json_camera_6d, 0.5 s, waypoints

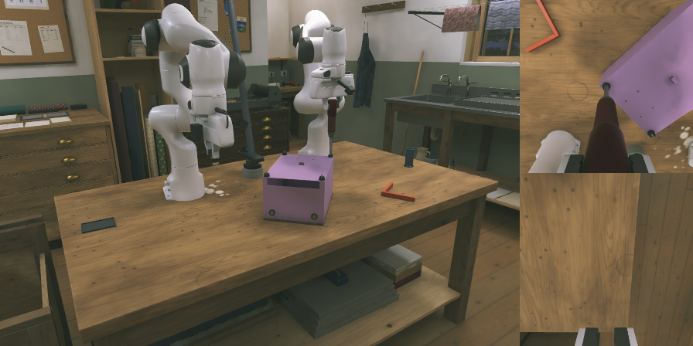R -127 -56 1010, 3 95 32, 51 26 -82, 13. L 282 -263 1454, 3 95 32, -85 19 -48, 36. Camera 592, -3 -95 -32
{"right": {"position": [-0.127, -0.056, 1.010], "rotation": [0.857, -0.187, 0.480, 0.514, 0.258, -0.818], "gripper": 0.013}, "left": {"position": [0.282, -0.263, 1.454], "rotation": [0.520, 0.257, -0.815, -0.854, 0.191, -0.484], "gripper": 0.036}}

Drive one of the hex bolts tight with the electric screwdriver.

{"right": {"position": [-0.127, -0.056, 1.010], "rotation": [0.857, -0.188, 0.480, 0.515, 0.256, -0.818], "gripper": 0.013}, "left": {"position": [0.282, -0.259, 1.456], "rotation": [0.511, 0.258, -0.820, -0.859, 0.187, -0.476], "gripper": 0.027}}
